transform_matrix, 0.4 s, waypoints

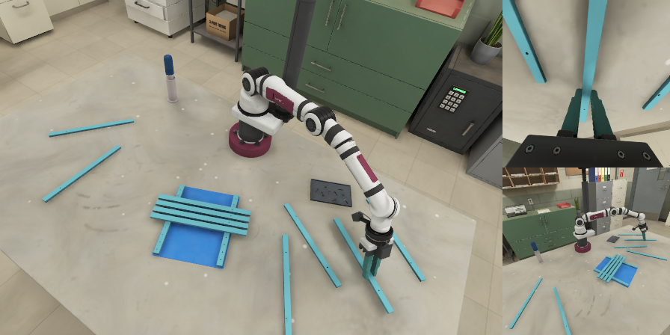R 267 590 34, 21 27 -94, -79 61 0, 17. Camera 809 436 902, -59 -30 -75, -54 84 9
matrix: -0.576 -0.791 0.208 0.267 -0.741 0.612 0.275 0.590 -0.345 0.004 -0.939 0.034; gripper: 0.017

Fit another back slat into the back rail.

matrix: -0.522 -0.832 0.187 0.290 -0.781 0.554 0.289 0.550 -0.344 0.005 -0.939 0.063; gripper: 0.000
